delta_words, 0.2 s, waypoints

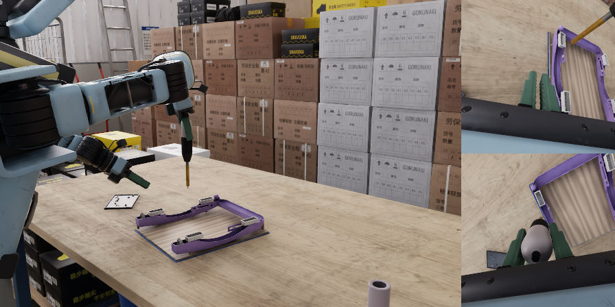R -142 245 1379, 19 98 7, 36 0 -93, 35. L -288 406 1387, 79 60 16, 43 -33 -84, 8. Base. Camera 514, 0 22 98, 100 2 0

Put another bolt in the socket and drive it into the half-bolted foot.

R right 37 down 15 away 7 ccw 10 close 35 L left 11 down 6 away 14 tipnear 13 ccw 6 tipleft 5 open 1 B500500500
